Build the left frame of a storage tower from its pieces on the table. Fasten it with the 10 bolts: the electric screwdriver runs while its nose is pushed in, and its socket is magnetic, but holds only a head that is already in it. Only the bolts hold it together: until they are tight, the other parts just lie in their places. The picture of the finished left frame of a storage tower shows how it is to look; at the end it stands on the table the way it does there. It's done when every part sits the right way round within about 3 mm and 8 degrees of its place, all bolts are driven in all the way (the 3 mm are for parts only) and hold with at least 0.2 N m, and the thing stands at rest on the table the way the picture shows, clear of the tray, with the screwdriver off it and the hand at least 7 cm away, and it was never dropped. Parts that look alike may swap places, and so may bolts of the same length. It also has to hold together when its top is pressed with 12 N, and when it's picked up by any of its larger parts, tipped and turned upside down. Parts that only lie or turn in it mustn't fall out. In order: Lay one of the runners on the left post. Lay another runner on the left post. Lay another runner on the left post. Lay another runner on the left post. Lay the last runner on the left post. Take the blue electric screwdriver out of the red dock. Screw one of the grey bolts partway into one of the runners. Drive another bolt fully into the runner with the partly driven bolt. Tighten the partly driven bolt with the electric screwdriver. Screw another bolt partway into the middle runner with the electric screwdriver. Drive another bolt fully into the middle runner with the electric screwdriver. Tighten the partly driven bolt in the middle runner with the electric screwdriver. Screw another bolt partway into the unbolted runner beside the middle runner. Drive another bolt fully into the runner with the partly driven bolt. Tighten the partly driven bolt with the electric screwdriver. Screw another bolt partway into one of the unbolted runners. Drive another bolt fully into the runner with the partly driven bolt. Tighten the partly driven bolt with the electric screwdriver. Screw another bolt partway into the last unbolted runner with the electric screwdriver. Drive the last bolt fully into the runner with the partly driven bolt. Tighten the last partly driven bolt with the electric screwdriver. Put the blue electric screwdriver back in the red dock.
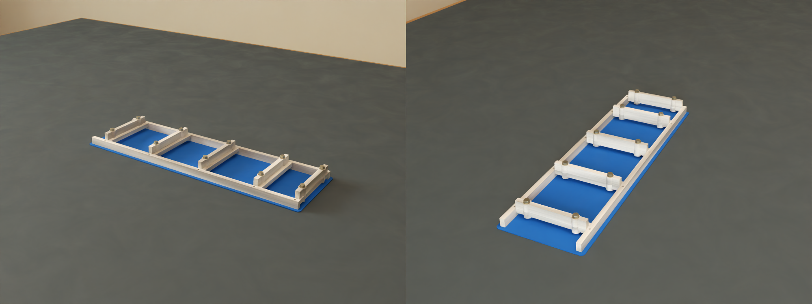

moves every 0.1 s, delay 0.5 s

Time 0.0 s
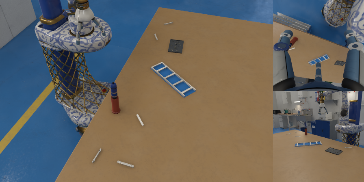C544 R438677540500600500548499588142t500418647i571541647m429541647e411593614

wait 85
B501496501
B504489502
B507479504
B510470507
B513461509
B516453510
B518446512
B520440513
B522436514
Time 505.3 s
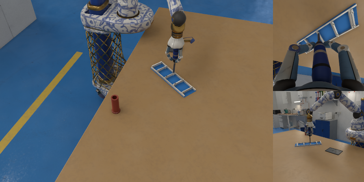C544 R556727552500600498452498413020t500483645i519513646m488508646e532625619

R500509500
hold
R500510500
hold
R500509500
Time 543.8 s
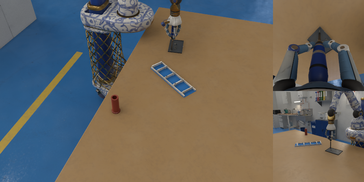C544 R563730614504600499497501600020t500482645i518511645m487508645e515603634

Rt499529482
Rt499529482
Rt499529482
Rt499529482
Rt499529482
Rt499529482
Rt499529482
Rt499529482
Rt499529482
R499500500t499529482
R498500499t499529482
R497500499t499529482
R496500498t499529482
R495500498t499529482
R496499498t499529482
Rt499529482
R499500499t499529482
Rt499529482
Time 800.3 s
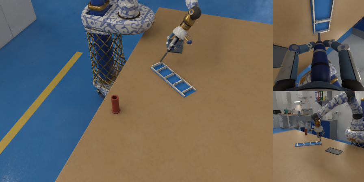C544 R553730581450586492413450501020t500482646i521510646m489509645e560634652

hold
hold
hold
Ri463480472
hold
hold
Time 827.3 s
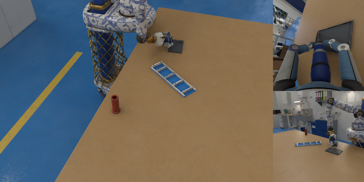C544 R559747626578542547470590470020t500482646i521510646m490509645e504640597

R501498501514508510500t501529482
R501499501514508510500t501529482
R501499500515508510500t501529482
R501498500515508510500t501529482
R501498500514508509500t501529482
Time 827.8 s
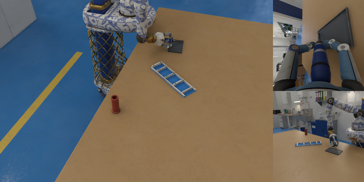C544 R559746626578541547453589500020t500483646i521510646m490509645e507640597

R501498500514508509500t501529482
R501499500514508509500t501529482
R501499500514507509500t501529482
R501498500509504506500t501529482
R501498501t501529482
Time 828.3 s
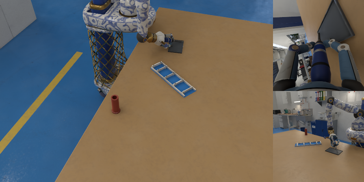C544 R559746626578542547441575530020t500483646i521510646m490509645e509639598

R501498501t501529482
Rt501529482
R500499500t501529482
Rt501529482
Rt501529482
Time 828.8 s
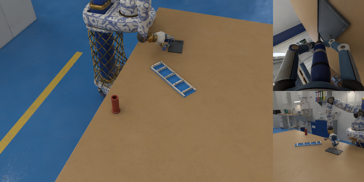C544 R560745626578542547437556554020t500483646i521510646m490509645e511638599

Rt501529482
Rt501529482
Rt501529482
R499499500t501529482
Rt501529482
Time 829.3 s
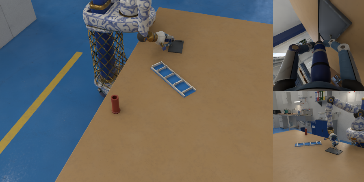C544 R560745626578542547437556554020t500482646i521510646m490509645e511638599

R498498498t501529482
R496498496t501529482
R495496494t501529482
R496492493499500501500t501529482
R498488494496499503500t501529482
R500484496492498506500t501529482
R504480500487496509500t501529482
R508476504482495512500t501529482i463479472
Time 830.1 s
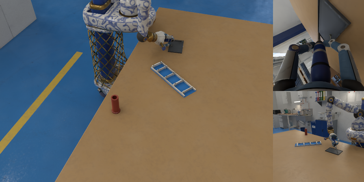C544 R559744625577542547437556554020t500483646i521510646m490509645e511637600

R513475508480493514500t501529482
R515476510479492516500t501529482
R516478512480490517500t501529482
R517479513481490517500t501529482
R518482512481489518500t501529482
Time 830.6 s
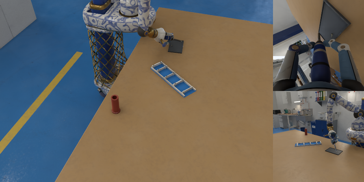C544 R559738623572553544431556546020t500483646i521510646m490509645e512625608

R520484512481489518500t501529482
R522486513482489519500t501529482
R522488513484489519500t501529482
R521491511486489517500t501529482
R517495509488491515500t501529482m529479473
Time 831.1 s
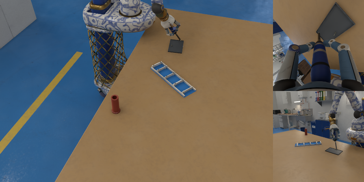C544 R565728628546584529411544516020t500483646i521510646m490509645e518602639

R512497507491494511500t501529482
R507498504495496508500t501530482
R502498501498498504500t501530482
R500499500t501530482
Rt501529482
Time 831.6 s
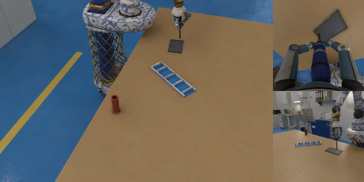C544 R575721634512599508402513488020t500482646i521510646m490509645e525598660

Rt501529481
R500500500t501530482
Rt501530482
Rt501529481
Rt501529481
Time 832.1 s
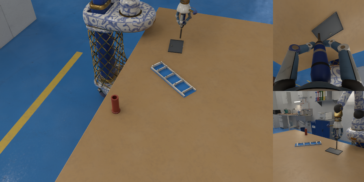C544 R579721636500600501402500481020t500483646i521510646m490509645e530600665

Rt501530481
Rt501530481
Rt501529481i464479471
Rt501529481
Rt501529481
Rt501529481
Rt501529481
Rt501529481
Rt501529481
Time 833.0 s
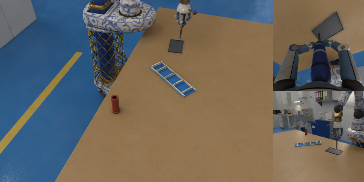C544 R579721636500600501402500481020t500483646i521510646m490509645e530600665

Rt501529481
Rt501529481
Rt501529481
Rt501529481i464478471
Rt501529481
Rt501529481
Rt501529481
Rt501529481
Rt501529481
Rt501529481
Rt501529481
Rt501529481
Rt501529481
Rt501529481 B500496500
Rt501529481 B500488500
Rt501529481 B499477500
Rt501529481m530480473 B499467500
Rt501529481 B498458500
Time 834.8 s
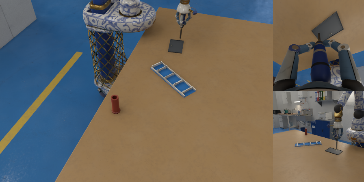C544 R579721636500600501402500481020t500483646i521510646m490509645e530600665

Rt501529481 B498452500
Rt501529481 B498447500
Rt501529481 B498445500
Rt501529481 B498445500
Rt501529481 B498449500
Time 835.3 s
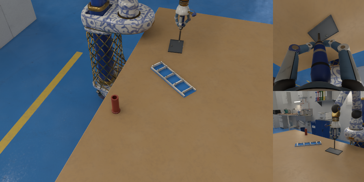C544 R576721630500600500402500481020t500483646i521510646m490509645e527600657

Rt501529481 B499454500
Rt501529481 B499462500
Rt501529481 B499471500
Rt501529481 B499483499
Rt501529481
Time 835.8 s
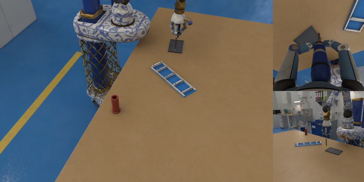C544 R565721603500600501402500481020t500483646i521510646m490509645e516600632

Rt501529481
Rt501529481
Rt501529481
Rt501529481
Rt501529481
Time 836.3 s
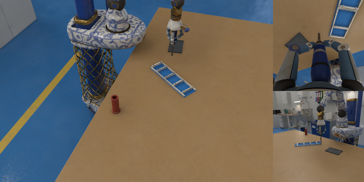C544 R558721586500600501402500481020t500483646i521510646m490509645e510600616

Rt501529481
Rt501529481
Rt501529481
Rt501529481
Rt501529481
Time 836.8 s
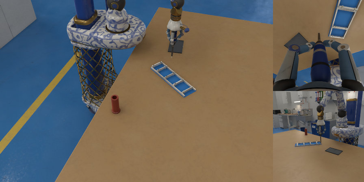C544 R558721586500600501402500481020t500483646i521510646m490509645e510600615

R500499499t501529481
R502497495t501529481
R504495488t501529481
R507495477t501529481
R511495467t501529481
R513495459t501529481
R515495454t501529481
R515497451t501529481
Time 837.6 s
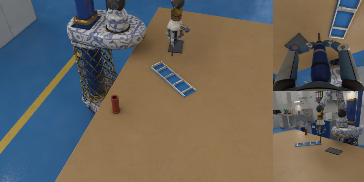C544 R559720585500600501402500481020t500483646i521510646m490509645e510600615

R516498451499500499500t501529481
R515498453t501529481
R515497453t501529481
R516498452t501529481
R516499452t501529481
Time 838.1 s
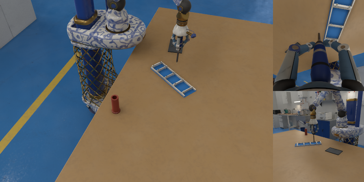C544 R564718566499600501402500481020t500483646i521510646m490509645e515604608

R515501454t501529481
R513502458498500499500t501529481
R510504467t501529481
R507504476t501529481
R504505486t501529481
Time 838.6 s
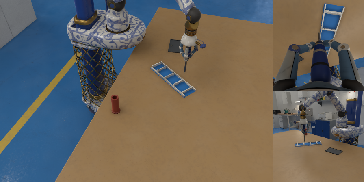C544 R572718540500600501402500481020t500483646i521510646m490509645e524615595

R503505492t501529481
R502503497t501529481
R500502499t501529482m529479474
Rt501529481
Rt501529481
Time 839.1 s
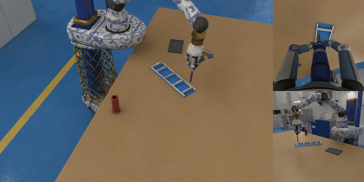C544 R577720523500600500402500481020t500483646i521510646m490509645e529627583

Rt501529481
R500499500t501529481
Rt501529481i463479471
Rt501529481
Rt501529481
Rt501529482
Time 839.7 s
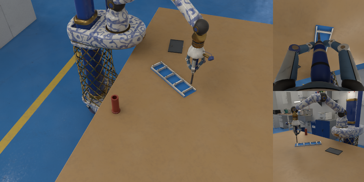C544 R578721521501600499402500481020t500483646i521510646m490509645e530630581

Rt501529482
Rt501529482
Rt501529482
Rt501529482
Rt501529482
Rt501529482
Rt501529482
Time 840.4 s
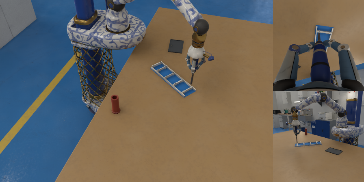C544 R578721521501600499402500481020t500483646i521510646m490509645e530630581

Rt501529482
Rt501529482i464478471
Rt501529482
Rt501529482
Rt501529482
Rt501529482
Rt501529482m529480474
Rt501529482
Rt501529482
Rt501529482
Rt501529482
Rt501529482
Rt501529482
Rt501529482 B501499500
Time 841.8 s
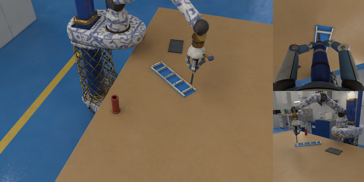C544 R578721521501600499402500481020t500483646i521510646m490509645e530630581

Rt501529482 B502498500
Rt501529482 B503497500
Rt501529482
Rt501529482
Rt501529482
Rt501529482
Rt501529482
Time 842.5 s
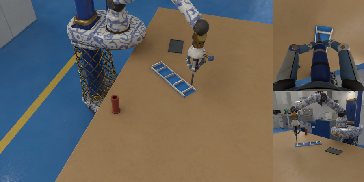C544 R578721520501600499402500481020t500483646i521510646m490509645e530630581

Rt501529481
Rt501529481
Rt501529482
Rt501529482
Rt501529482
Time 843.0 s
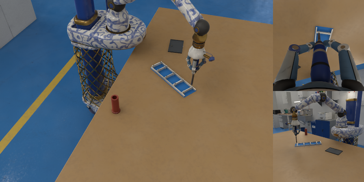C544 R578721520501600499402500481020t500483646i521510646m490509645e530630580

Rt501529481
Rt501529481
Rt501529482
Rt501529482
Rt501529481
Rt501529481
Rt501529481
Rt501529482
Rt501529482
Rt501529481
R500501500t501529481
R500503500t501529481
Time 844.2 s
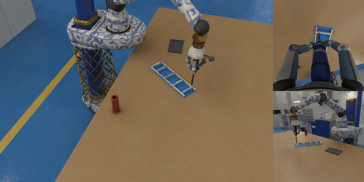C544 R578721520501600499402500481020t500483646i521510646m490509645e530630580

R500504500t501529482e500506500
R500503500t501529482
Rt501529481
R500499500t501529481
Rt501529481
Rt501529481
Rt501529481
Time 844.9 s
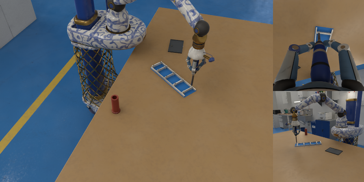C544 R578722520501600499402500481020t500483646i521510646m490509645e530631580

Rt501529481
Rt501529481
Rt501529481
Rt501529481
Rt501529481
Rt501529481
Rt501529481
Rt501529481
R499501500t501529481
R499503501t501529481
R499503501t501529481
R499502501t501529481
R499501500t501529481
R500501500t501529481
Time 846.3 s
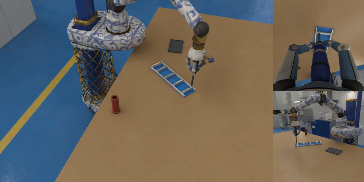C544 R578723520501600499402500481020t500483646i521510646m490509645e530632580

Rt501529481
R501500499t501529481
R501500500t501529481
R501500501t501529481
R500499502t501529481
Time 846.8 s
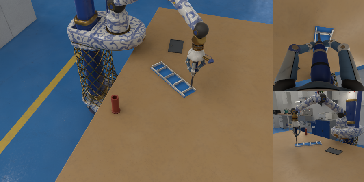C544 R578725520501600499402500481020t500483646i521510646m490509645e530632580

R499500501t501529482i464478472
R498500501t501529482
R498500500t501529482
R499500499t501529481
R499500498t501529481i463478471
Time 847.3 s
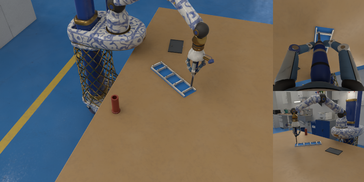C544 R578725520500600499402500481020t500483646i521510646m490509645e531632580

R500500498t501529481
Rt501529481
R502500499t501529481
R502499500t501529481
R501500501t501529481
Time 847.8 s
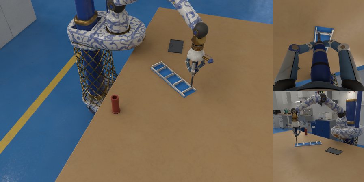C544 R578725520501600499402501481020t500483646i521510646m490509645e530631580

R499500501t501529481
Rt501529481
Rt501529481
Rt501529481
Rt501529481
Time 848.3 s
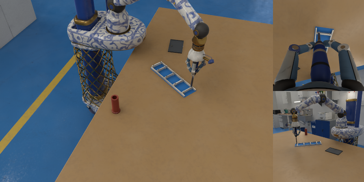C544 R578725520500600499402500481020t500483646i521510646m490509645e531632580

Rt501529481e506503506
Rt501529481
Rt501529481
Rt501529482i464479472
Rt501529481
Rt501529482i463478471
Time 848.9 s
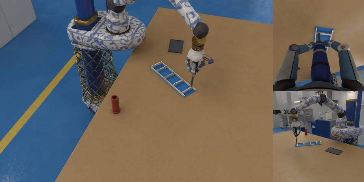C544 R578725520501600499402501481020t500483646i521510646m490509645e530632580

Rt501529482
Rt501529481
Rt501529481i464478471
Rt501529481
Rt501529481
Rt501529481
Rt501529481
Rt501529481
Rt501529481
Rt501529481
Rt501529481
Rt501529481
Rt501529481
Rt501529481
Rt501529481
Rt501529481
Rt501529481
Rt501529481
Rt501529481
Rt501529481
Rt501529481
R500502500t501529481
R500505500t501529481
R500507500t501529481e500508500
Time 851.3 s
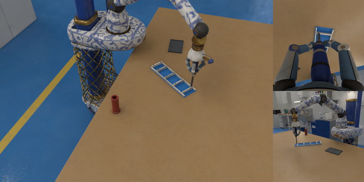C544 R578725520501600499402501481020t500483646i521510646m490509645e532633581

Rt501529481
Rt501529482i464479472
R500503500t501529482
Rt501529482
Rt501529482
Rt501529482
Rt501529482
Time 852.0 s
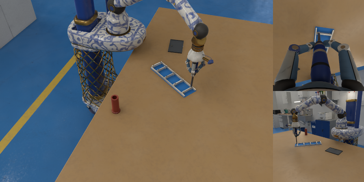C544 R578726520501600499402501481020t500483645i521510646m490509645e532634581

Rt501529482
Rt501529482
Rt501529482
Rt501529482
Rt501529482
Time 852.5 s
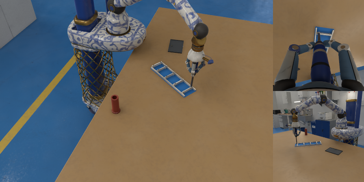C544 R578726520501600499402501481020t500483645i521510646m490509645e532634581

Rt501529482
Rt501529482
Rt501529482
Rt501529482
Rt501529482
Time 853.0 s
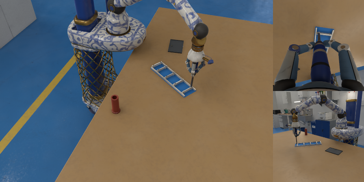C544 R578726520501600499402501481020t500483645i521510646m490509645e532634581

Rt501529482
Rt501529482
Rt501529482
Rt501529482
Rt501529482
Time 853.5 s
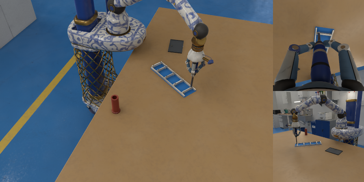C544 R578726520501600499402501481020t500483645i521510646m490509645e532634581

Rt501529482
Rt501529482
Rt501529482m528480475
Rt501529482
Rt501529482
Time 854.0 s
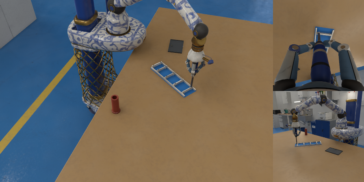C544 R578726520501600499402501481020t500483645i521510646m490509645e532634581

Rt501529482
Rt501529482
Rt501529482
Rt501529482
Rt501529482
Rt501529482
Rt501529482
Rt501529482
Rt501529482
Rt501529482
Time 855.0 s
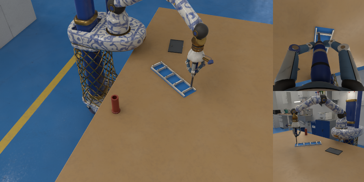C544 R578726520501600499402501481020t500483645i521510646m490509645e532634581

Rt501529482
Rt501529482
Rt501529482
R500501501t501529482
R503501504497500503500t501529482
R506501508493500506500t501529482
R510503513489500510500t501529482
R512503515486500513500t501529482
R514504517484500514500t501529482
R514505517484500514500t502529482
R513505517484500514500t502529482
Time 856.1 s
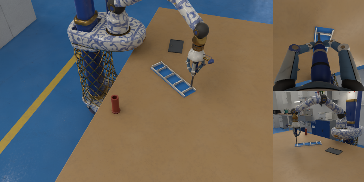C544 R578726521500600498402499481020t500483646i521510646m490509645e532634583

R513505516485500513500t502529482
R509502511490500509500t502529482
R503500505495500504500t502529482
Rt502529482
Rt502529482
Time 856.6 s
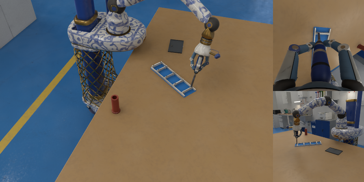C544 R585728528477593472405472485020t500483646i521510646m490509645e543640597

Rt502529481i463479471
Rt502529481
Rt502529482
Rt501529482i464478472
Rt501529482
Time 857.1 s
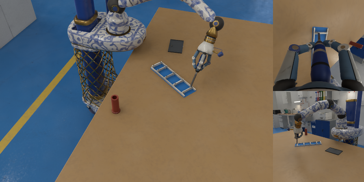C544 R587729531467586462409461489020t500483646i521510646m490509645e549647605

Rt501529482
Rt501529482
Rt501529481
Rt501529481
Rt501529481
R500496500t501529481
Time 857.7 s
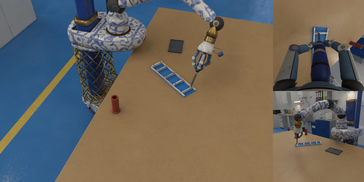C544 R587729531467586462409461489020t500483646i521510646m490509645e549647605

R500492500t501529481
R500491500t501529481e501493501
Rt501529481
Rt501529481
Rt501529481
Rt501529481
Rt501529481
Rt501529481
Rt501529481
